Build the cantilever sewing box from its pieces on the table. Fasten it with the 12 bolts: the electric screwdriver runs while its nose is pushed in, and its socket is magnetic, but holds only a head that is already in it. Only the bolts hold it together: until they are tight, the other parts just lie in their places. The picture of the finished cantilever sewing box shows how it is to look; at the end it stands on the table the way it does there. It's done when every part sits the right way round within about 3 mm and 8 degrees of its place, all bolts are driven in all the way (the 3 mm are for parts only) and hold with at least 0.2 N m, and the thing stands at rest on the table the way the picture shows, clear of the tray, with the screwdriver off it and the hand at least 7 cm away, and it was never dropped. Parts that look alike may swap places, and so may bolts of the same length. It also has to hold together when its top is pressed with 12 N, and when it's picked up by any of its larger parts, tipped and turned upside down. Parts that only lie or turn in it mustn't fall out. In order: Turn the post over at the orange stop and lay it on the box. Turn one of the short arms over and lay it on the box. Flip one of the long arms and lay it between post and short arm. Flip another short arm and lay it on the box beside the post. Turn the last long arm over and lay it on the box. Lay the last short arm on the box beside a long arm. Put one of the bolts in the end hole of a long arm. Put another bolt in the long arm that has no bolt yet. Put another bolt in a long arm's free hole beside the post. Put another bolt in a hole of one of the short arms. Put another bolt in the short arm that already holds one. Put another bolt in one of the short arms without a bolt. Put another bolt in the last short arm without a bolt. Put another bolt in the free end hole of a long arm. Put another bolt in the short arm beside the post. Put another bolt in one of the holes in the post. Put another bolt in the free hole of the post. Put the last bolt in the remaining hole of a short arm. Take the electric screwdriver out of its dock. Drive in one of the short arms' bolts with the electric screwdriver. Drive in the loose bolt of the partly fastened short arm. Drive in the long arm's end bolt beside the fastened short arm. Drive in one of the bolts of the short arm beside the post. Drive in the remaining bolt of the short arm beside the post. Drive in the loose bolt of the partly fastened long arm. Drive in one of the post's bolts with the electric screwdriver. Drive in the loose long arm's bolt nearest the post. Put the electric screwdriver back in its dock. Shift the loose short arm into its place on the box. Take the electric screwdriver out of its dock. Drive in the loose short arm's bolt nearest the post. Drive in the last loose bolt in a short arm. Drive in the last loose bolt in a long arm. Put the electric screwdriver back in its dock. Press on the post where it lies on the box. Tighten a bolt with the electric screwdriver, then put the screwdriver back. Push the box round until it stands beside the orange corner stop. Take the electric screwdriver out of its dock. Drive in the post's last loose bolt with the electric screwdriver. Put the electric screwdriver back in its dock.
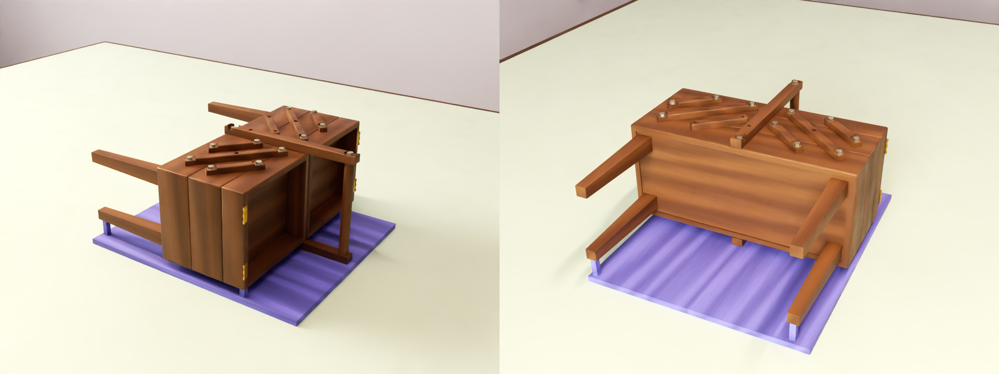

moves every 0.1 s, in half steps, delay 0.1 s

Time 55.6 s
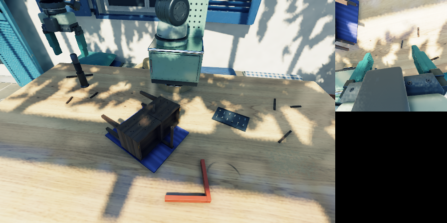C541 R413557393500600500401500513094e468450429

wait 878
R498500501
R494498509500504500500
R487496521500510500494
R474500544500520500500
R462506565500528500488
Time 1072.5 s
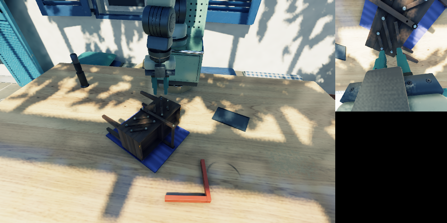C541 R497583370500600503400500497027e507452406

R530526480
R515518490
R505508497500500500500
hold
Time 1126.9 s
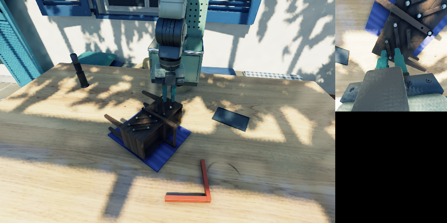C541 R502588369499600498400499493019e510455401

R423462547
R418468553500504500503
R414474555
R417478556502504499504
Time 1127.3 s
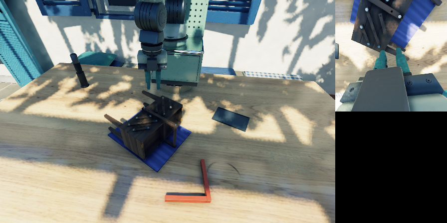C541 R486581379499600497400499496025e501449411

R414480558503504501500
R415482560501504502503
R411482558501504502500
R413484557500504500504
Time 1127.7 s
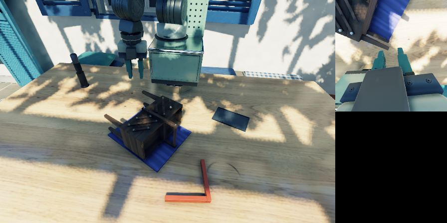C541 R468577391499600498400499498032e492445420

R413486557502506499500
R411488558503506501503
R411490558501504502500
R413490557500504500504
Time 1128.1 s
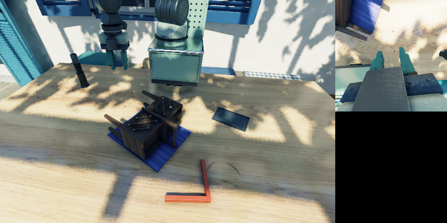C541 R450574402499600499400499502039e484445427

R411488558500504500500
R413488557501504502503
R409490559501504502500e463510510
R411492560502504499504
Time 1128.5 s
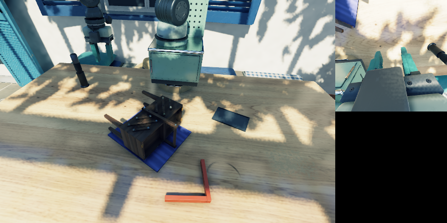C541 R432572414499600499400499505046e477445432

R413494557502504499500
R413496557501504502503
R413500557501504502500
R413502557500504500504
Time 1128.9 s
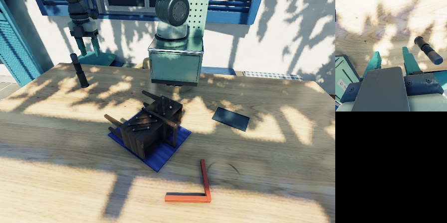C541 R414570426499600499400499507053e467449434

R413504557500504500500
R413506557500506500503
R416508554
R421512551501504502500
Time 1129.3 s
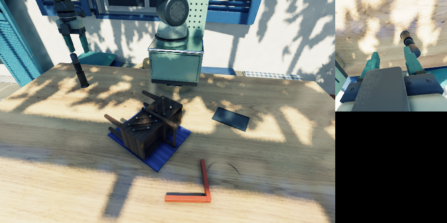C541 R395571438500600499401500511060e455455437

R434520542
R452524532
R472520519500502500500
R485514510500502500505
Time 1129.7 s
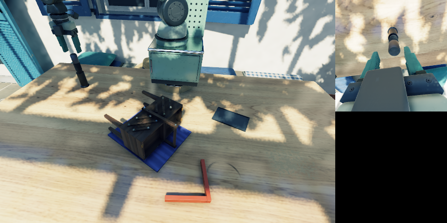C541 R383575446500600500401500512060e445462440

hold
hold
hold
R500500500500500500497
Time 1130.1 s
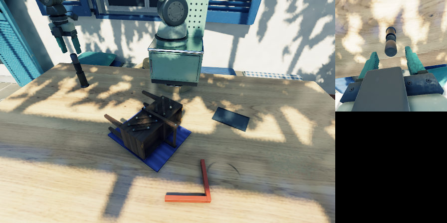C541 R382576447500600500401500513065e443464441

hold
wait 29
R500504500500500500503
R500514500
R502528499500500500493
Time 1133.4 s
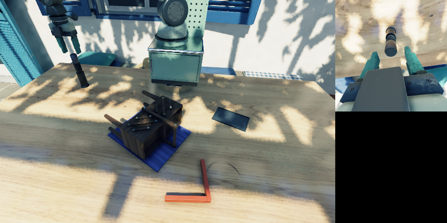C541 R382577447500600500401500513062e443464441

R502544499
R502556499500500500483
R500564500
R500560500501500502496
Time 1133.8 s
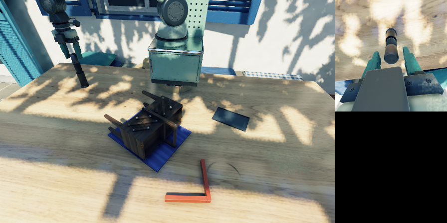C541 R382585447500600500401500513048e439468441

R500548500
R500534500
R500520500
R500508500
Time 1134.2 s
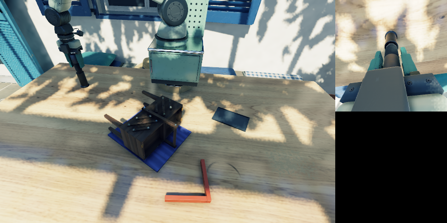C541 R382595447500600500401500513044e434474440

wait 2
R500500500500500500460
R500500500500500500460
R500500500500500500460
hold
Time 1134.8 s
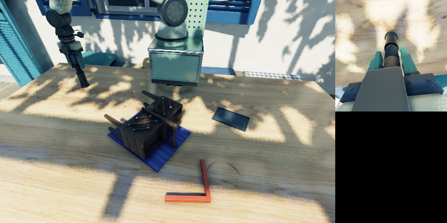C541 R382597447499600500401499513044e433474440

R502500499499500498468
hold
hold
hold
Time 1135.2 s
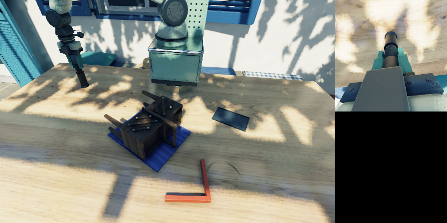C541 R382597447499600500401499513032e433474441

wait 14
R500496500
R500488500
R500472500
R500454500e523474492
R500434500
